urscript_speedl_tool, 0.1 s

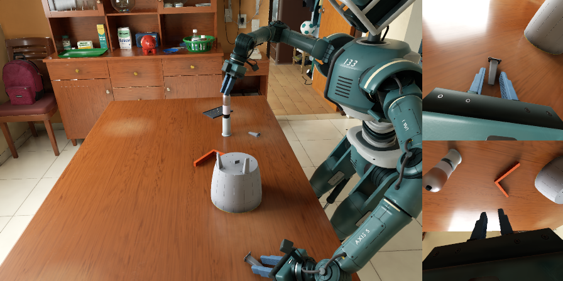R 47 447 1239, -38 91 -18, 42 0 -91, 25. L 116 702 578, -65 50 57, 66 0 75, 32. Base. Camera 716, -1 48 88, 100 3 0

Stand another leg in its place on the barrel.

speedl(in_tool([0.000, 0.000, 0.000, 0.00, 0.00, 0.00]), a=5) # right
rq_move(198) # right
speedl(in_tool([0.000, 0.000, 0.000, 0.00, 0.00, 0.00]), a=5) # left
rq_move(255) # left
set_base([0.000, 0.000, 0.00])
